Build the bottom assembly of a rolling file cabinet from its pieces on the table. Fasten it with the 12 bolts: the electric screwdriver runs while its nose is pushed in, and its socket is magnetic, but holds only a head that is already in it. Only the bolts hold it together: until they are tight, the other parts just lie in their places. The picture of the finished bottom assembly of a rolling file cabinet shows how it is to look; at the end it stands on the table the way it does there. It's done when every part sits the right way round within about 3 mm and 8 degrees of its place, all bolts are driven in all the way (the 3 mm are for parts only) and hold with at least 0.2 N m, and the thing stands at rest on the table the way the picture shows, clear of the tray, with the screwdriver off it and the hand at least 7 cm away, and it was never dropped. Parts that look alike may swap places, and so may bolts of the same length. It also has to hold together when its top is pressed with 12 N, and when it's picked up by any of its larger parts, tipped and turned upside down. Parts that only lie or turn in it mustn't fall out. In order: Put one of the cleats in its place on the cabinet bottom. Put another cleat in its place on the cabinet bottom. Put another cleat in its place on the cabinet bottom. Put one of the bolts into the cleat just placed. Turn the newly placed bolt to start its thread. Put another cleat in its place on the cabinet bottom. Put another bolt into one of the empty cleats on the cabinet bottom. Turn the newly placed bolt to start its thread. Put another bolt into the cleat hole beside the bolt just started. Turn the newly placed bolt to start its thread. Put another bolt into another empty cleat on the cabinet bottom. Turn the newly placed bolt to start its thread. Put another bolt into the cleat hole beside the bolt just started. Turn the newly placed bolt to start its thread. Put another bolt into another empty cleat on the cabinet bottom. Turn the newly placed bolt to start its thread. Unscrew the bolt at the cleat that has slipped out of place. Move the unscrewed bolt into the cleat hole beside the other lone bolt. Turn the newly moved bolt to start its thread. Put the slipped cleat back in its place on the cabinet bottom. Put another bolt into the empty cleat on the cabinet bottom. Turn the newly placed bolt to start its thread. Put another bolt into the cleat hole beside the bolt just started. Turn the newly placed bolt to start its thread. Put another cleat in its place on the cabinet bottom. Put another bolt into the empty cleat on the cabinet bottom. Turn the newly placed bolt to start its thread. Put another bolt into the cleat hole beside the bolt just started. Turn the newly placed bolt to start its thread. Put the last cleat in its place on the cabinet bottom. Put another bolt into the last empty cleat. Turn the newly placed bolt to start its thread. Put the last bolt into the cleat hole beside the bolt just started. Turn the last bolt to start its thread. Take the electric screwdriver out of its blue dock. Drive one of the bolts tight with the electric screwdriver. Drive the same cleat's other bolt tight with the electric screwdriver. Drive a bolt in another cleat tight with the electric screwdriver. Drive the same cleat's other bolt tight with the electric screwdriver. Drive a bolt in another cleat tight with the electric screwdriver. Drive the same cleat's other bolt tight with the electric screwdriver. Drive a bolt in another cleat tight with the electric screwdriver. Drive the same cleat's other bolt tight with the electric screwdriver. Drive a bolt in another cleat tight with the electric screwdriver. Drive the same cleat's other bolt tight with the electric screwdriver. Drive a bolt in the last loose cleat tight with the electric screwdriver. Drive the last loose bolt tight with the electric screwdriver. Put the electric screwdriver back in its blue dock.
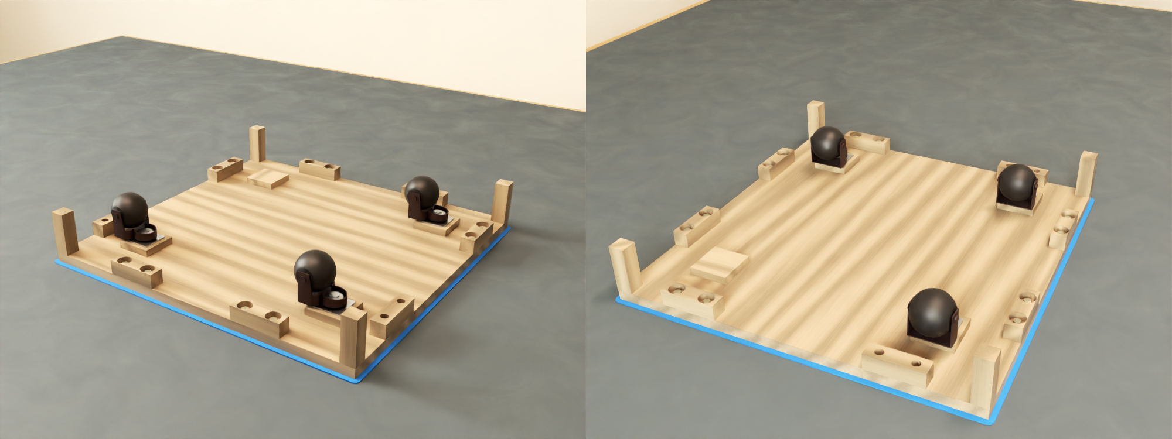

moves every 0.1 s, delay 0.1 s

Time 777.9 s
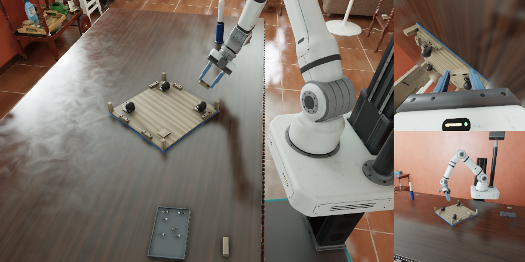C543 R510678510441571461581555478046e563557488

R499498495487511490500
R499498494488510489500
R500498494489510489500
R500498495489510489500
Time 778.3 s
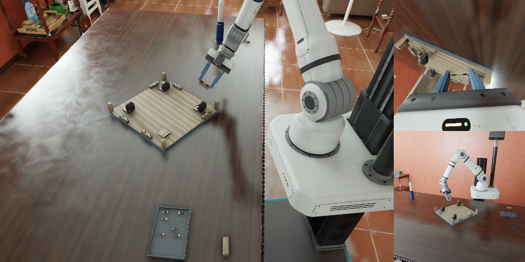C543 R509677508447572456582533454046e562557487

R500498495489510489500
R500499496489509490500
R500501496490508492500
R500504496491506493500
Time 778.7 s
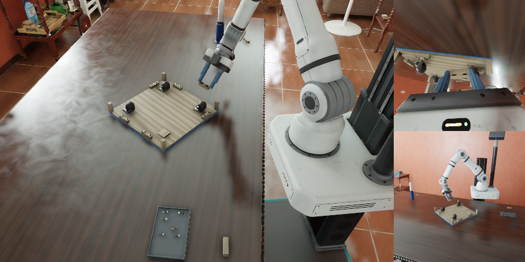C543 R509676506451573452578512439046e560558487

R500509497493505495500
R500512498495504497500
R500513499
R500510500
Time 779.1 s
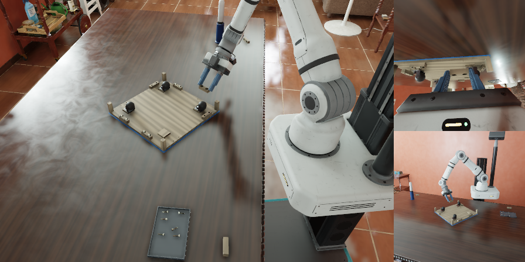C543 R509680505452571448574501433046e559561489

R500505500
hold
hold
hold
R500500500
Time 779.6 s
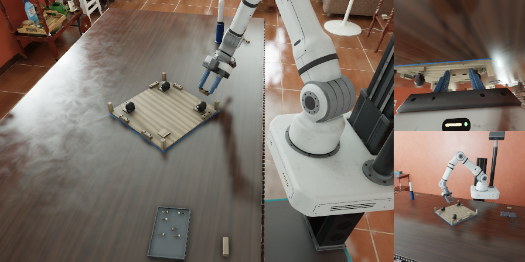C543 R509683505452571448574501433046e559562491

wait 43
R500500499
R499502498
R498503497
R497503497499500500500
R497502497
